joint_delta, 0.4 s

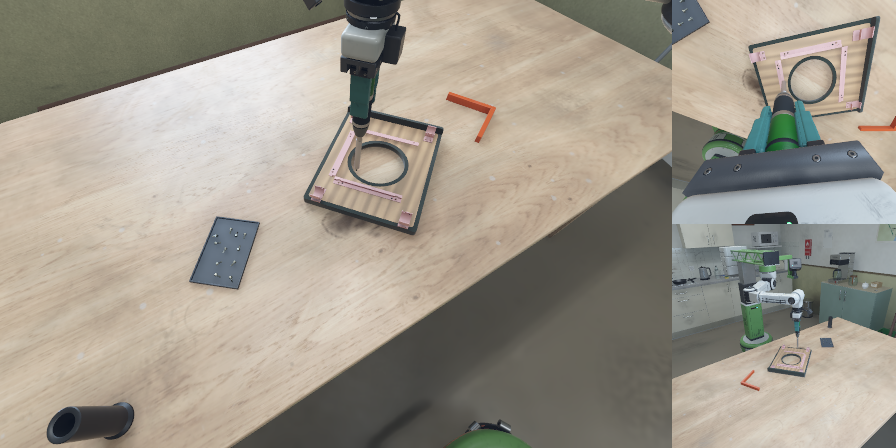R joints 56 90 -88 86 -90 92 -8, 837 -97 232, -1 1 -100, 62 -78 -1, 31. Torso joints 403. Base. Head -31 59. Camera 500 160 548, 44 -27 -86, -52 -85 0

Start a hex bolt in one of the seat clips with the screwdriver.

R564504496404499497129470 B500500500
